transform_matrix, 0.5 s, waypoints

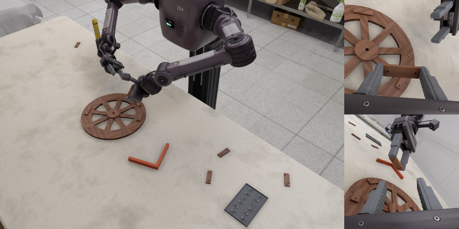R 434 -91 903, 31 95 -2, 70 -22 68, 48. L 469 50 899, -1 -75 -66, -87 -31 38, 58. Base. Camera 1026 896 1739, -49 -51 -70, -71 70 -1
right matrix: -0.646 0.697 0.312 0.434 0.226 -0.216 0.950 -0.091 0.729 0.684 -0.018 0.903; gripper: 0.048
left matrix: 0.493 -0.870 -0.013 0.469 -0.575 -0.315 -0.755 0.050 0.653 0.380 -0.656 0.899; gripper: 0.058
base: 0.000 0.000 0.000

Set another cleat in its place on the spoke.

right matrix: -0.630 0.674 0.385 0.506 0.464 -0.070 0.883 -0.194 0.623 0.735 -0.268 0.901; gripper: 0.074
left matrix: 0.100 -0.995 -0.013 0.529 -0.942 -0.091 -0.323 0.090 0.320 0.044 -0.946 0.854; gripper: 0.048
